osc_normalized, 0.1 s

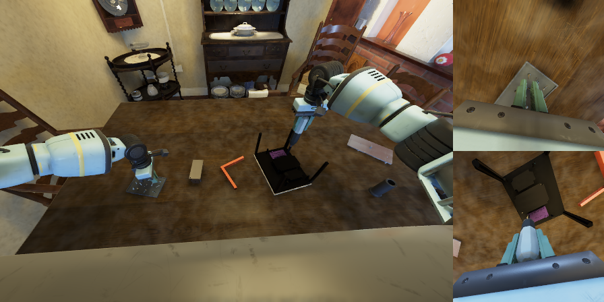R 601 -338 216, 0 0 -100, 0 100 0, 33. L 500 290 42, 0 0 -100, -98 -19 0, 10. Base. Camera 145 -5 629, 64 -4 -77, -6 -100 0

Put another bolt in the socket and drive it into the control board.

[-0.002, 0.001, -0.015, 0.000, 0.000, 0.000, 0.60, 0.000, 0.000, 0.000, 0.000, 0.000, 0.000, 0.82, 0.000, 0.000, 0.000]
